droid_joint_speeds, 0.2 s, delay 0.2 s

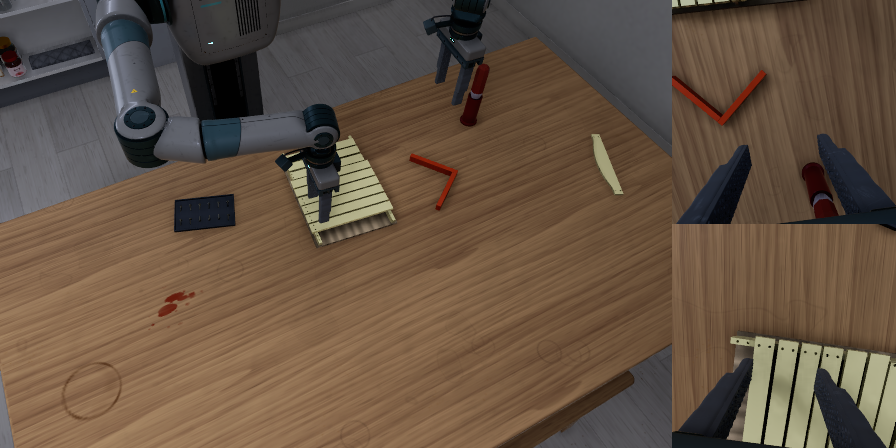R joints 89 14 -90 88 -91 91 -10, 624 -1 76, 0 -2 -100, -99 11 -1, 66. L joints 95 65 -77 110 -82 105 -48, 529 406 200, -1 0 -100, -100 7 1, 72. Torso joints 589. Base. Camera 1329 -339 1133, -50 27 -82, 46 89 2

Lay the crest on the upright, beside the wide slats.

[0.16, 0.00, 0.10, -0.02, 0.15, 0.15, -0.01, 0.48, -0.04, -0.36, -0.10, -0.72, -0.18, -0.11, 0.74, 0.44, -0.016, 0.000, 0.000, 0.00]
